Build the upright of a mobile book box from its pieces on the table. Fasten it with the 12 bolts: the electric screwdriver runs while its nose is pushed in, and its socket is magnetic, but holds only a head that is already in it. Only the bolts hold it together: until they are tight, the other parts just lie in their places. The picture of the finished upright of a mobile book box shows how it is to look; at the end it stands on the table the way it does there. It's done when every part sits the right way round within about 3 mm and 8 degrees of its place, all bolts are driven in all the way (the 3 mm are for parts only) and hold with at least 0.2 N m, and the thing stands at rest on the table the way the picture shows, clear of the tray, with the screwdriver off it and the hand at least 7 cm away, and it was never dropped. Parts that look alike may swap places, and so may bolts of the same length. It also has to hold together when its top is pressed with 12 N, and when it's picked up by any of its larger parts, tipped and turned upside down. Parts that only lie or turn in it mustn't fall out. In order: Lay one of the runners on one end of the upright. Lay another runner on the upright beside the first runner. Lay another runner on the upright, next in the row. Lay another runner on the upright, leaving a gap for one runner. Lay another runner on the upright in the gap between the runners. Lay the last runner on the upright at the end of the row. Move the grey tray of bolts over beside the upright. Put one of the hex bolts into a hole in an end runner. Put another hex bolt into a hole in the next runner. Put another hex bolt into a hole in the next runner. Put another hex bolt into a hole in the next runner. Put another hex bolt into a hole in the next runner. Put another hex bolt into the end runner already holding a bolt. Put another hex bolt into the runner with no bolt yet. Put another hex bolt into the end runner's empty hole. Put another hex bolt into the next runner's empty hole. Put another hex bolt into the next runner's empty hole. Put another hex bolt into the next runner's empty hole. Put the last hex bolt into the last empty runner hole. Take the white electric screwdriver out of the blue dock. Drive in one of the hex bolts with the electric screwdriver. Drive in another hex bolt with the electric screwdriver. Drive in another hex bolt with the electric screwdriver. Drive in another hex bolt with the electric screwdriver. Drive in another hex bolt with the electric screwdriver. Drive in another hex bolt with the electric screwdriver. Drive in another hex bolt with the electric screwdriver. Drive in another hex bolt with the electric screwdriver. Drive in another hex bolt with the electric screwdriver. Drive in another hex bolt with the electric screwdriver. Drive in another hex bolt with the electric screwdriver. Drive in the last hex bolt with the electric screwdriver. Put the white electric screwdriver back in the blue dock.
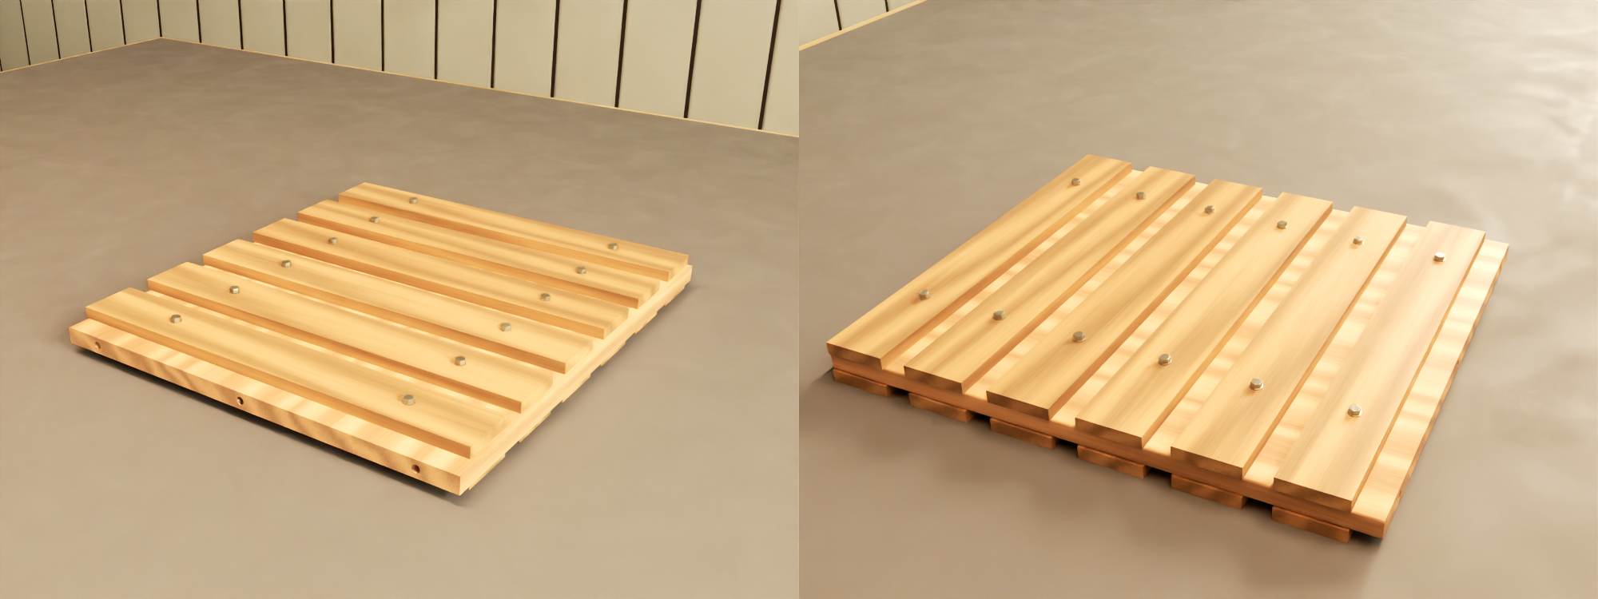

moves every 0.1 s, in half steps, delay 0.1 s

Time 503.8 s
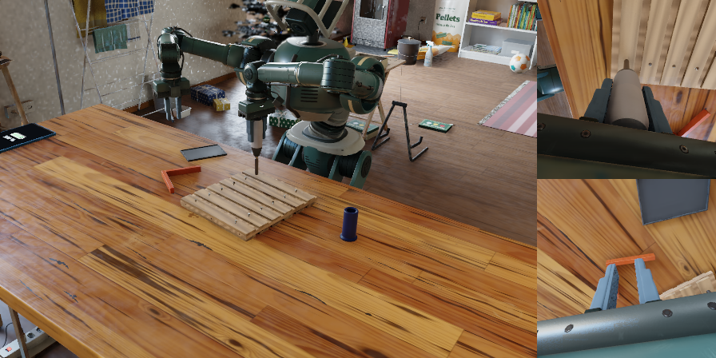C527 R422668682501600499590499544023e411619756 L491674655501600498423500436037e544606606

L500498500
L502484500
L494476492
L483470479
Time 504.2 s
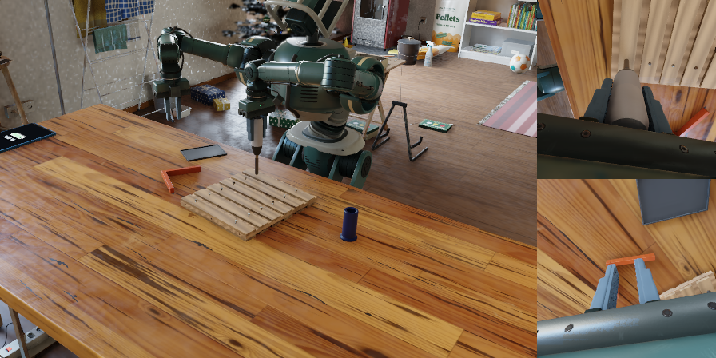C527 R422668681501600499590499544023e411620756 L491672655501600498423500436037e545605606

L471476469
L462488460
L465500464
L479508477
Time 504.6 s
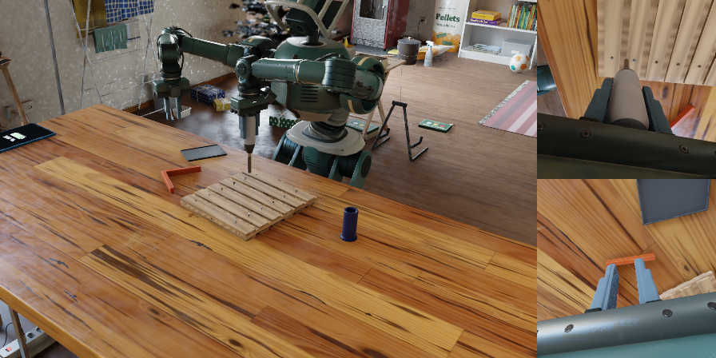C527 R422668681501600499590499544023e411619756 L484668648501600499423500436037e545605606

L490510490
L496506498
L500504500
L500504502
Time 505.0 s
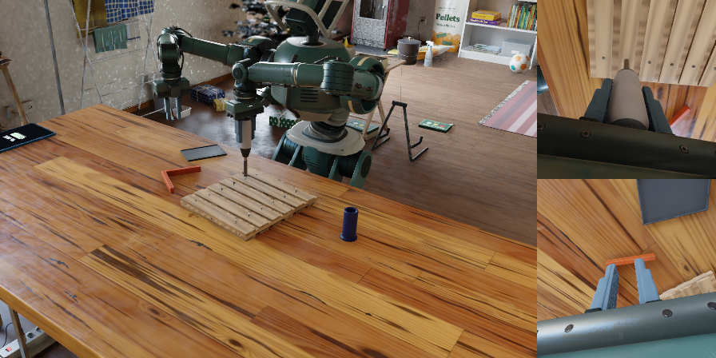C527 R422668681501600499590499544023e411619756 L482670646501600498423500436037e544607606

L500504500
L498500498
L500498498
L504496500
